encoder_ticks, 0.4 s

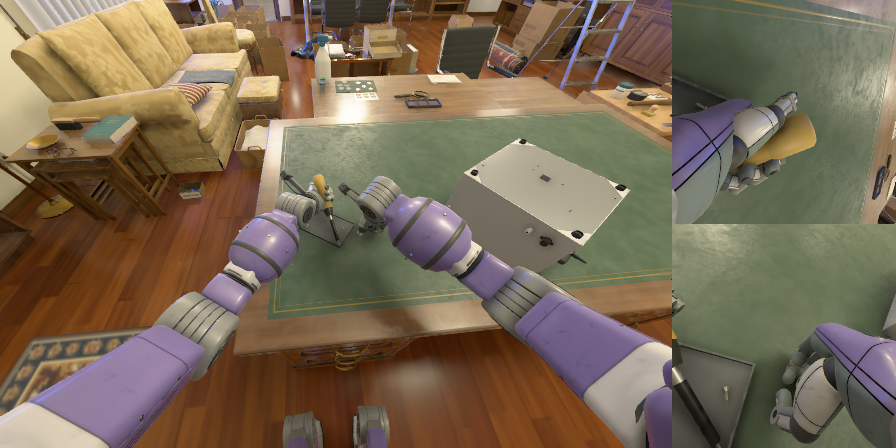R joints 59 25 -47 93 20 -90 93, 527 -119 11, -8 32 -94, 66 -69 -29, 2, tips 18 35 106, 18 59 108, 6 44 74, -10 41 66. L joints 58 3 -36 65 21 -33 144, 677 -51 69, 63 -78 -2, -36 -32 88, 0, tips 66 -95 79, 21 -31 78, 5 -27 63, -11 -27 54. Torso joints 431. Base. Head -5 53. Camera 161 -7 545, 61 -5 -79, -9 -100 0
2720,2333,1510,3108,2274,1019,3105,2,18,35,106,18,59,108,6,44,74,-10,41,66,2710,2087,1641,2786,2292,1671,3688,0,66,-95,79,21,-31,78,5,-27,63,-11,-27,54,431,0,0,2048,1991,2646

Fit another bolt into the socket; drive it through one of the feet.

2718,2332,1509,3106,2273,1022,3105,1,18,35,106,19,59,107,6,44,74,-10,41,66,2742,2091,1629,2760,2318,1670,3685,0,64,-95,80,21,-32,73,5,-29,61,-11,-29,51,432,0,0,2048,1991,2646
